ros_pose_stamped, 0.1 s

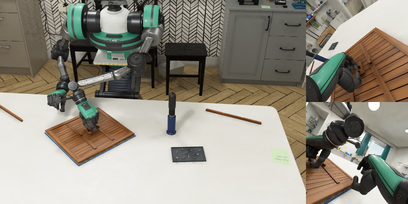R 483 -219 77, 76 13 -64, 65 -12 75, 11, tips 18 28 106, 17 66 108, 6 43 74, -10 41 66, -21 39 59. L 541 -56 21, 3 7 -100, -65 -76 -7, 0, tips 18 -35 106, 19 -54 108, 7 -45 63, -10 -43 56, -22 -42 51. Base. Camera 1854 379 1027, -84 -8 -53, -9 100 0
right_pose: {position: {x: 0.4828, y: -0.2195, z: 0.0770}, orientation: {x: 0.658, y: 0.621, z: 0.356, w: 0.233}}
right_gripper: {position: 0.0110}
right_thumb: {thumb_x: 0.0178, thumb_y: 0.0284, thumb_z: 0.1063}
right_index: {index_x: 0.0174, index_y: 0.0656, index_z: 0.1080}
right_middle: {middle_x: 0.0063, middle_y: 0.0433, middle_z: 0.0741}
right_ring: {ring_x: -0.0096, ring_y: 0.0406, ring_z: 0.0662}
right_little: {little_x: -0.0214, little_y: 0.0391, little_z: 0.0593}
left_pose: {position: {x: 0.5408, y: -0.0563, z: 0.0211}, orientation: {x: -0.937, y: 0.347, z: -0.003, w: 0.038}}
left_gripper: {position: 0.0000}
left_thumb: {thumb_x: 0.0178, thumb_y: -0.0352, thumb_z: 0.1058}
left_index: {index_x: 0.0192, index_y: -0.0537, index_z: 0.1079}
left_middle: {middle_x: 0.0069, middle_y: -0.0450, middle_z: 0.0626}
left_ring: {ring_x: -0.0104, ring_y: -0.0431, ring_z: 0.0562}
left_little: {little_x: -0.0216, little_y: -0.0417, little_z: 0.0511}
base: {forward: 0.0000, left: 0.0000, turn_left: 0.000}

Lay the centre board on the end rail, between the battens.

right_pose: {position: {x: 0.4827, y: -0.2192, z: 0.0773}, orientation: {x: 0.658, y: 0.621, z: 0.356, w: 0.233}}
right_gripper: {position: 0.0112}
right_thumb: {thumb_x: 0.0177, thumb_y: 0.0279, thumb_z: 0.1065}
right_index: {index_x: 0.0180, index_y: 0.0650, index_z: 0.1079}
right_middle: {middle_x: 0.0063, middle_y: 0.0435, middle_z: 0.0737}
right_ring: {ring_x: -0.0096, ring_y: 0.0406, ring_z: 0.0663}
right_little: {little_x: -0.0213, little_y: 0.0388, little_z: 0.0587}
left_pose: {position: {x: 0.5410, y: -0.0564, z: 0.0197}, orientation: {x: -0.937, y: 0.347, z: -0.003, w: 0.038}}
left_gripper: {position: 0.0004}
left_thumb: {thumb_x: 0.0185, thumb_y: -0.0403, thumb_z: 0.1031}
left_index: {index_x: 0.0198, index_y: -0.0490, index_z: 0.1058}
left_middle: {middle_x: 0.0069, middle_y: -0.0450, middle_z: 0.0625}
left_ring: {ring_x: -0.0108, ring_y: -0.0427, ring_z: 0.0556}
left_little: {little_x: -0.0212, little_y: -0.0417, little_z: 0.0512}
